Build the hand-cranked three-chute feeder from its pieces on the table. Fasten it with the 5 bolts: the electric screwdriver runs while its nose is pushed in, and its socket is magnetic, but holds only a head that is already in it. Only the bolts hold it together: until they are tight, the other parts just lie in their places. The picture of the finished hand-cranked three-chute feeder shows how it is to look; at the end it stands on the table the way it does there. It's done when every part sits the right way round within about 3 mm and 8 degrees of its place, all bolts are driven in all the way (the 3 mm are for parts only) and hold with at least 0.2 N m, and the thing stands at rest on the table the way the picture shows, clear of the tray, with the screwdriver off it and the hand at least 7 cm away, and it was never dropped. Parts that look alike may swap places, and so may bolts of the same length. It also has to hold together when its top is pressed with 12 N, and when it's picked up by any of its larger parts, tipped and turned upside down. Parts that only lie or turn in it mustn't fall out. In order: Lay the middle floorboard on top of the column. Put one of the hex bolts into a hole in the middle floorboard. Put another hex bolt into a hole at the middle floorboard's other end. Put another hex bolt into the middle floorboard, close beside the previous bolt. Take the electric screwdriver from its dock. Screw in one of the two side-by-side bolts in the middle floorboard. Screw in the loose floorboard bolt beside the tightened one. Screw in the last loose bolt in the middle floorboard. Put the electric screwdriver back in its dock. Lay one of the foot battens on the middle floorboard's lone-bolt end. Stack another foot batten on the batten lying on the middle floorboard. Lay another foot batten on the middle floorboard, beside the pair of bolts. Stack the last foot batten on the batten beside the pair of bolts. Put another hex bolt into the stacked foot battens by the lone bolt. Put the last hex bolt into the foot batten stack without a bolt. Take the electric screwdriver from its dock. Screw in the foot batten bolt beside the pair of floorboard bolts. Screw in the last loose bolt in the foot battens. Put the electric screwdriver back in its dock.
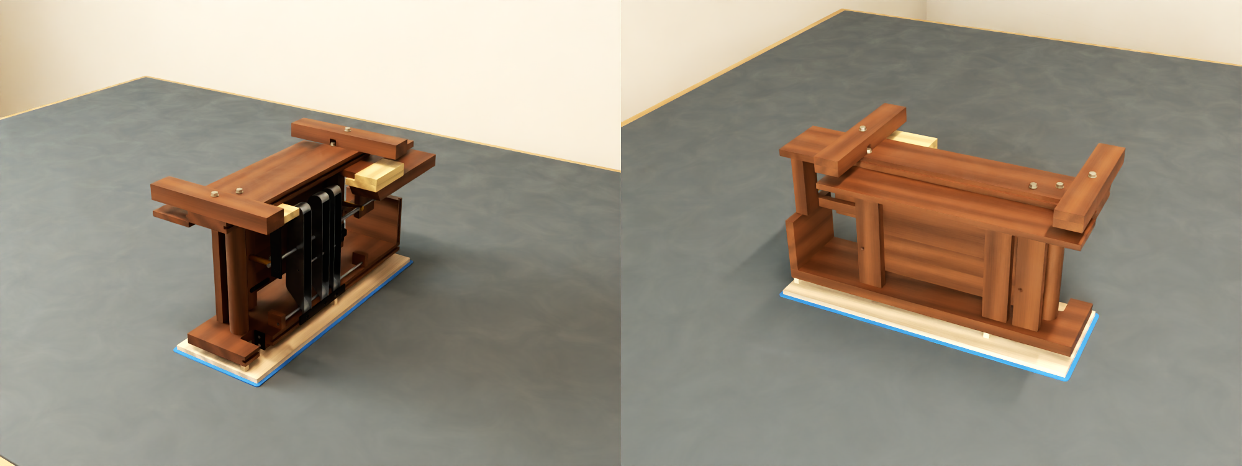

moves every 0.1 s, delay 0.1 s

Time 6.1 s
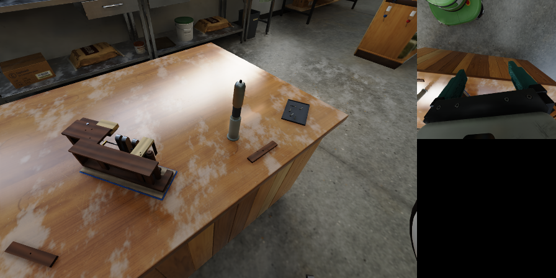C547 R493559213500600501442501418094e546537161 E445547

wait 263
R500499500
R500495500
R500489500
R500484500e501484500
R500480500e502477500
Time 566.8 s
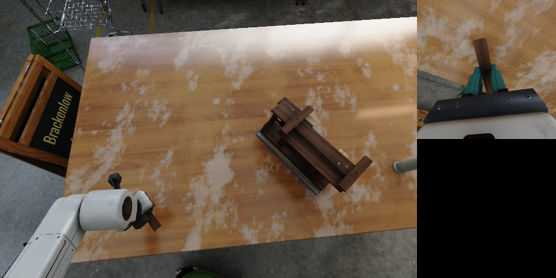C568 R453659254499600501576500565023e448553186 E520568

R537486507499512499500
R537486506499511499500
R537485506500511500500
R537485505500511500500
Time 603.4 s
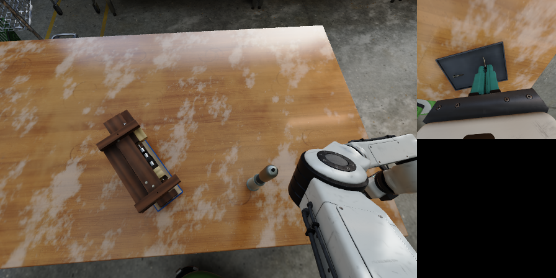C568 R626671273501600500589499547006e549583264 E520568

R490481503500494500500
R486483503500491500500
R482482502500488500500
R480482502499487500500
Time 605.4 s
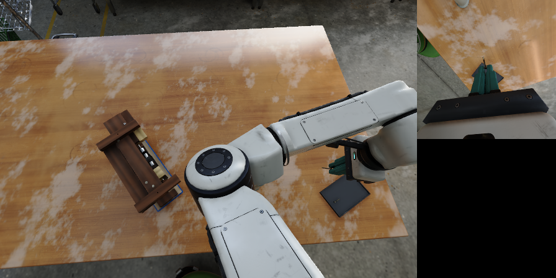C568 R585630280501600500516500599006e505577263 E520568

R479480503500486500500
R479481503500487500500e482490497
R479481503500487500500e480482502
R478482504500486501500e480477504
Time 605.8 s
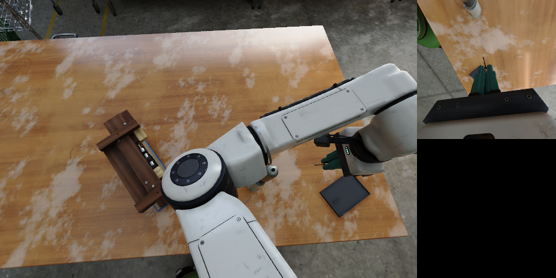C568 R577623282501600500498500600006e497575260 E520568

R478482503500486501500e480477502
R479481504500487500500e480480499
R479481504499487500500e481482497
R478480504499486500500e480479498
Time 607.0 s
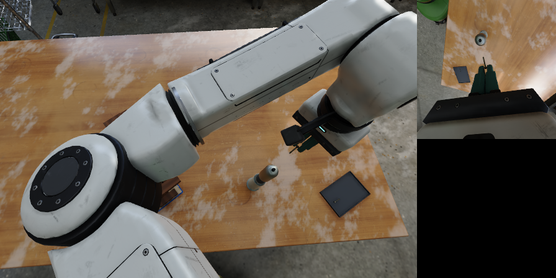C568 R548598287501600500438500579006e473550256 E520568

R471499506499481500500e481485484
R470507506499481500500
R471515506500482500500
R474520505501483501500
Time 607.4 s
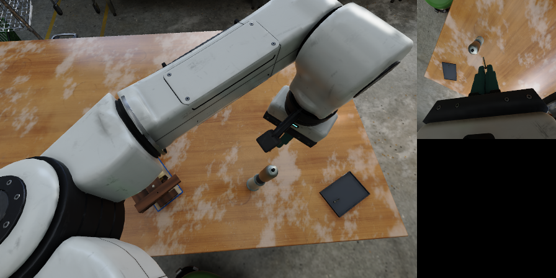C568 R536599289501600500419501559006e465546249 E520568

R476523504500484501500
R477525504500486500500
R478524504500487500500
R478523503500486500500e494510484
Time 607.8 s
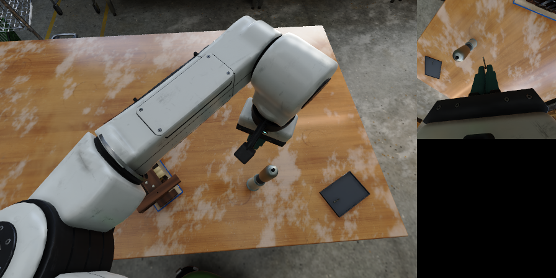C568 R527608291501600500409501541006e461552240 E520568

R478523503500486500500
R482518502500489500500
R492509501
hold
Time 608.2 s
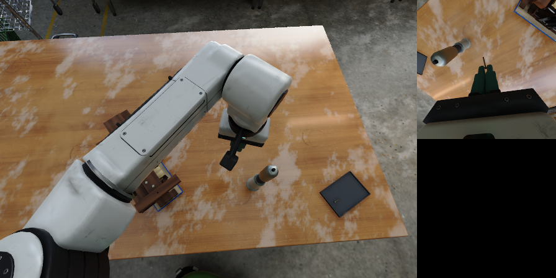C568 R518617292501600500403501523006e459557234 E520568

hold
hold
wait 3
R494507502501496500500
R486517504501490500500
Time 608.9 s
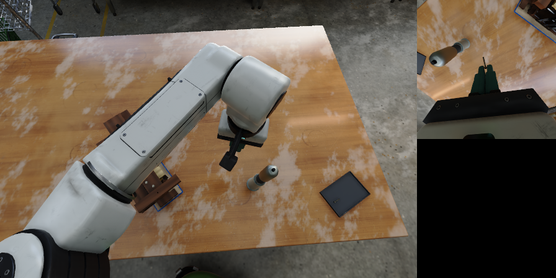C568 R517618292501600500402501522006e459557234 E520568

R479523505501486500500
R476524505502484500500
R474521506505483500500
R474517507507483500500e496509480
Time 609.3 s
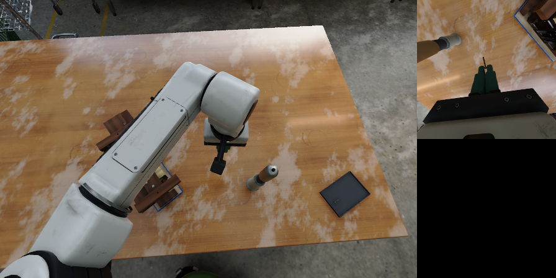C568 R508628295501600503400501501006e459562228 E520568

R476510506508484501500
R478505505509486502500
R481500505510488502500
R483497505510489502500
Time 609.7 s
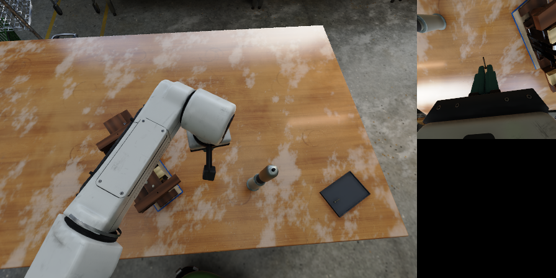C568 R498632297497599515402500478006e457565219 E520568

R484495505509490503500
R484496506509490503500
R484496506509491504500
R484495505509491504500
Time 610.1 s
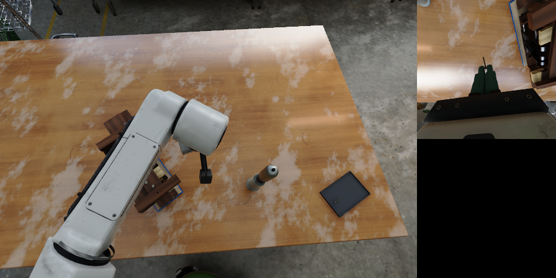C568 R491630300490596527407501464006e456567213 E520568

R484494505509490504500
R482494504509490504500
R483494504509490505500e499501491
R483495504508490506500
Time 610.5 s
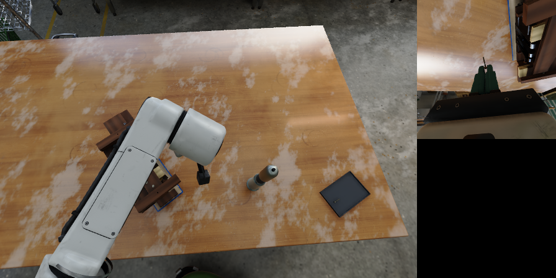C568 R485628302481591536412501453006e456569208 E520568

R483495504508491506500
R483495504508491505500
R482494504508490506500
R482494503508490507500
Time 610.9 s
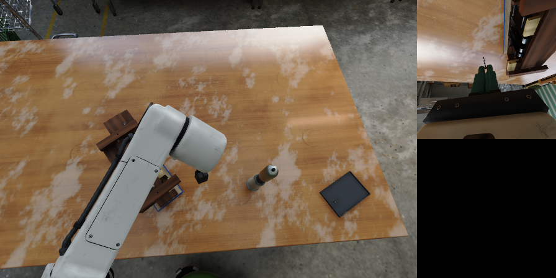C568 R476626304467584544420500440006e457571205 E520568

R483494503507490507500
R483494503507490507500
R483494503507491507500
R483494502507491507500
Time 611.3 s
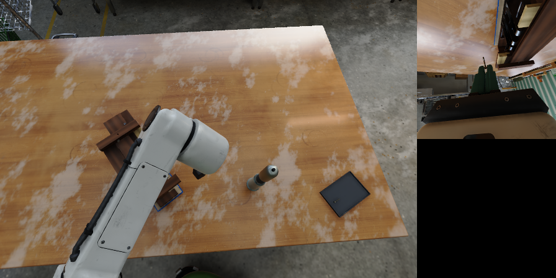C568 R469623305452575547430500429006e458573204 E520568

R483494502506490508500e503503504
R483494503506490508500
R481494503506490509500
R480493502506489510500
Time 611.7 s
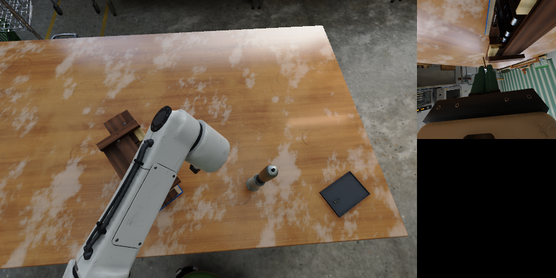C568 R461621306438564545441500419006e460575205 E520568

R478493502507487511500
R477493501507486512500e505504513
R476494501506487512500
R477495501505487512500
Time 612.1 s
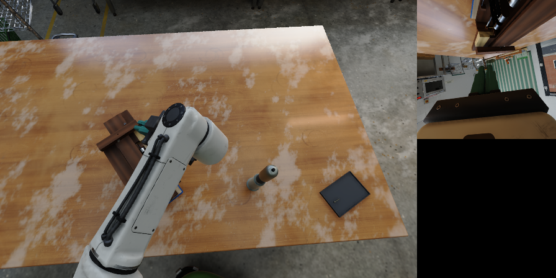C568 R453619307423551538455500411006e462578209 E520568

R480496500504488512500
R483496501503489511500
R484497501503490510500
R484498501503490509500
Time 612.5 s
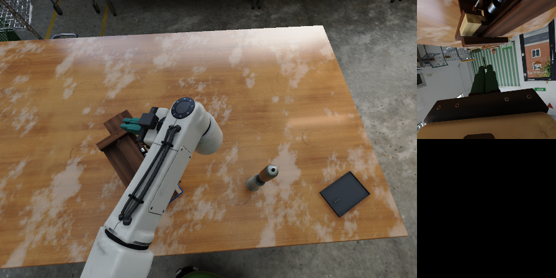C568 R443617307409533525473499404006e465579215 E520568

R484498501502491510500
R485498501501491510500
R486499500501491509500
R487500499501492508500e507498517
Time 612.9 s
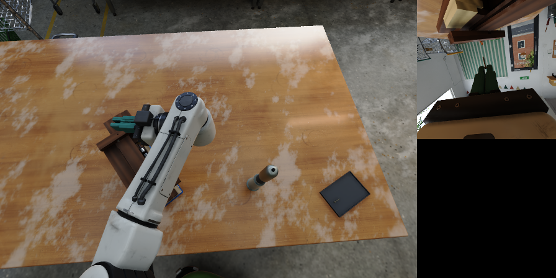C568 R436616308403519512487499401006e468580222 E520568

R489503499500493507500
R492505500500495505500
R496508500500497502500
R498508500500499501500
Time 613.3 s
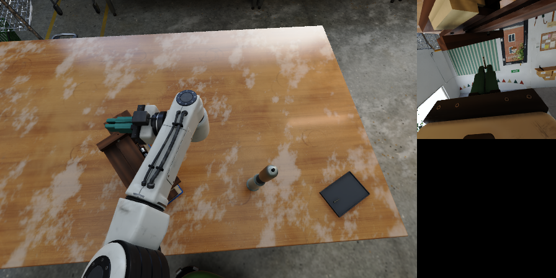C568 R432618307401510503496498400006e471580228 E520568

R499508500
R500506500
hold
hold
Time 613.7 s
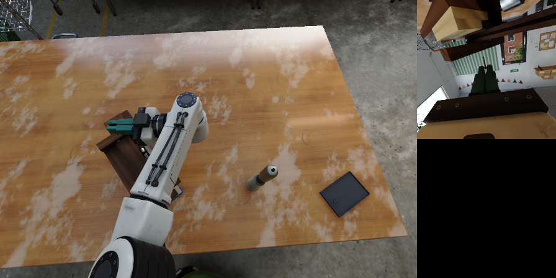C568 R431621307400509503497498400006e473582230 E520568

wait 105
R500500500
R500502500
R500504500
R500505499
R500505499
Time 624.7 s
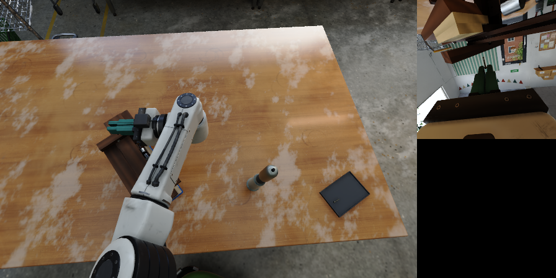C568 R431622307400509503497498400006e474582230 E520568

R500504500
R500502500
R500501500
R499501499
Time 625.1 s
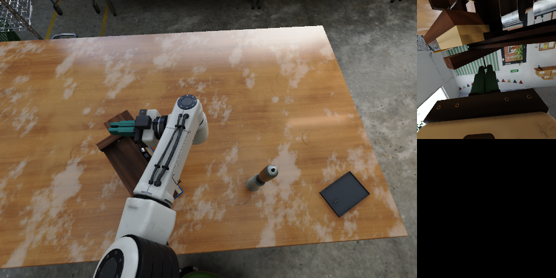C568 R431624307400509503497498400006e474583230 E520568

R499501500
hold
R500501500
hold
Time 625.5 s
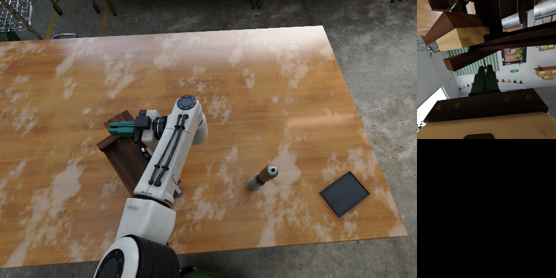C568 R431624307400509503497498400006e475583230 E520568

hold
R500500499
R500501499
R501501500
R501501501
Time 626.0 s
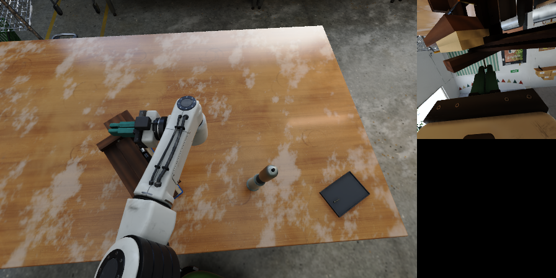C568 R431625307400509503497498400006e475583230 E520568

R500502500
R500502500
R500502500
R500502500
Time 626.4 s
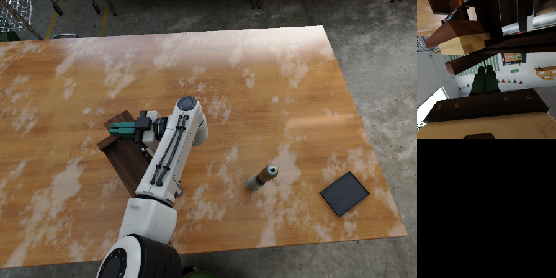C568 R431626307400509503497498400006e475584230 E520568

R501502500
R501503500
hold
hold
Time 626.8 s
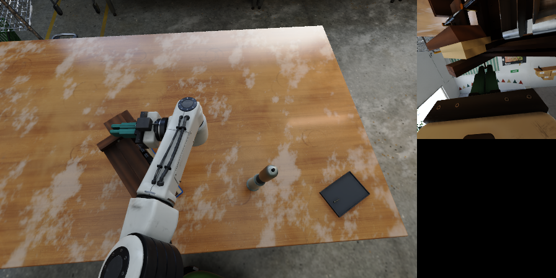C568 R431627307400509503497498400006e476584230 E520568

hold
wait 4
R500500500500500500514
R500500500500500500508
hold
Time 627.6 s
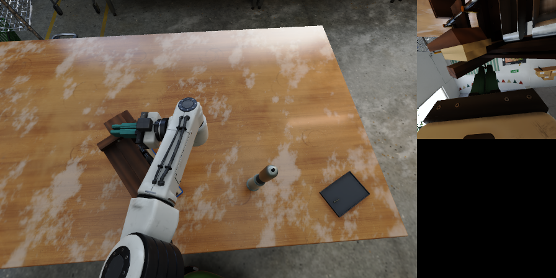C568 R431627307400509503497498400006e476584231 E520568

hold
R500499499
R500492499
R500483499
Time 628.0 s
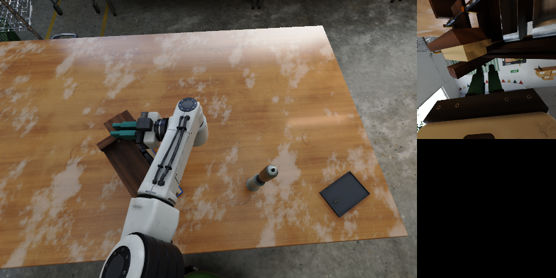C568 R431627307400509503497498400014e476584230 E520568

R502472499501500500500e486490495
R507464498
R510456498
R511454499
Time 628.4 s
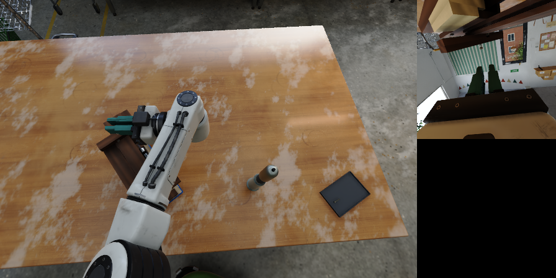C568 R432618307401509503497499400014e471580228 E520568

R509462500501499500500e495495497
R507474501e502505496
R505487500
hold
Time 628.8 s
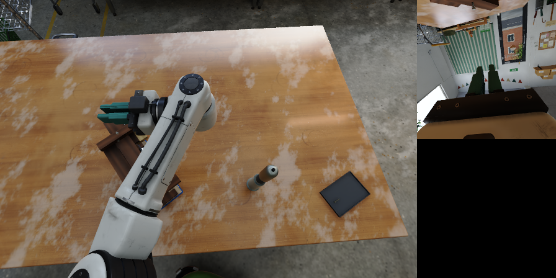C568 R436601307401510503497500400014e468578226 E520568

hold
hold
hold
hold
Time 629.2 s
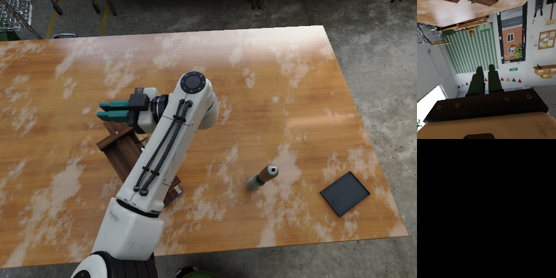C568 R437599307401510503497500400014e468578226 E520568

hold
hold
hold
hold
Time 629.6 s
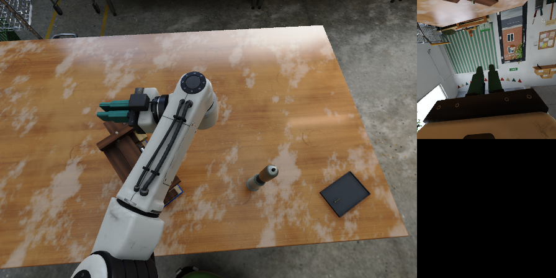C568 R437599307401510503497500400014e468578226 E520568

hold
hold
hold
hold
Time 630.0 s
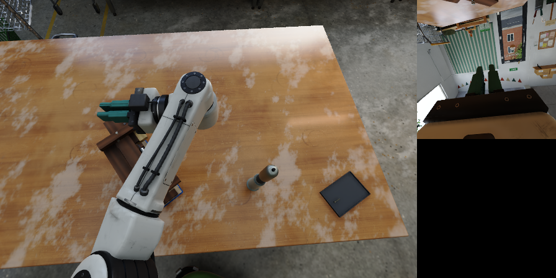C568 R437599307401510503497500400014e468578226 E520568

hold
hold
hold
hold
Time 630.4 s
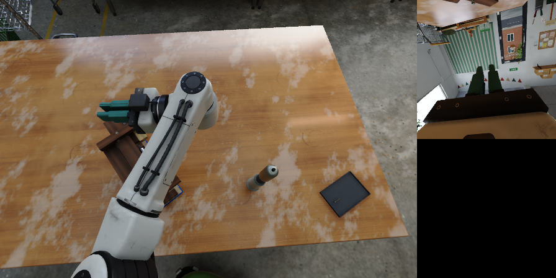C568 R437599307401510503497500400014e468578226 E520568

hold
hold
hold
hold
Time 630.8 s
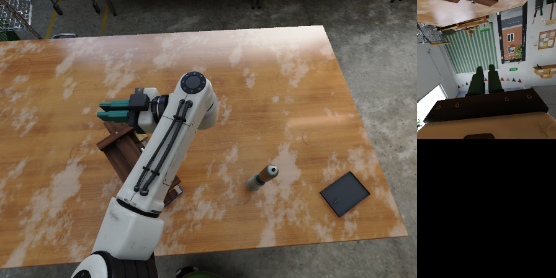C568 R437599307401510503497500400014e468578226 E520568

hold
hold
hold
hold
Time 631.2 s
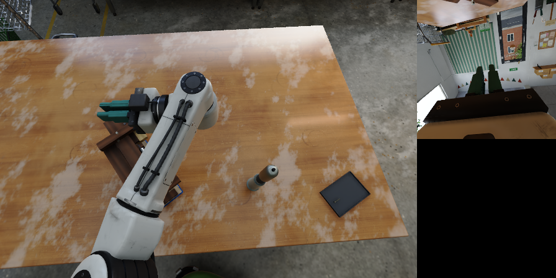C568 R437599307401510503497500400014e468578226 E520568

hold
hold
hold
hold
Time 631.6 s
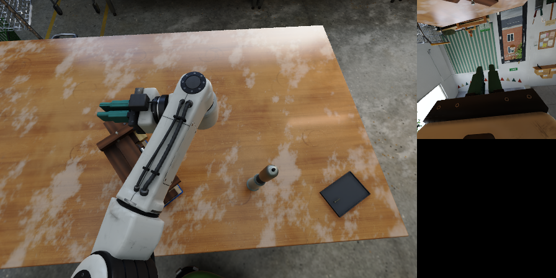C568 R437599307401510503497500400014e468578226 E520568

hold
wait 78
R500500500500500500486
R501500500500501499500e503505496
R503501500500503498500
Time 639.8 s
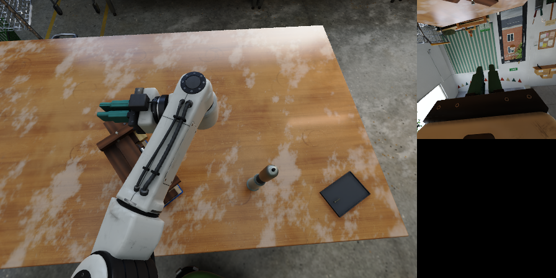C568 R437599307401510503497500400014e468578226 E520568

R505502500500505497500e503510489
R507502501500507496500e504512485
R510503500499509494500e505515481
R510504499499510493500e505515478
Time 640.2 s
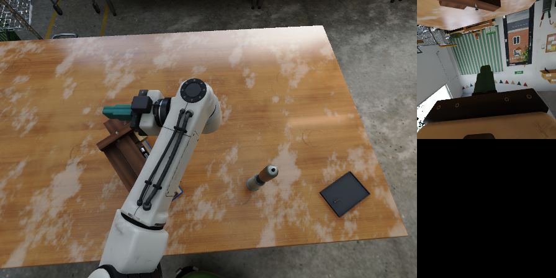C568 R439600307401514510490500400000e470583222 E520568

R511505499499511492500
R512504500499511492500
R512504500498511492500
R512505499497511493500
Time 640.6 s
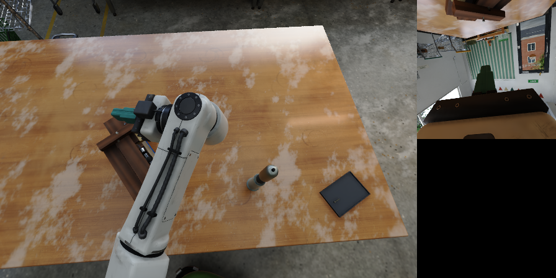C568 R445602307407527526473500404000e471587213 E520568

R512505499497511493500
R513505499497511492500
R513505499497511492500
R512504499497511493500
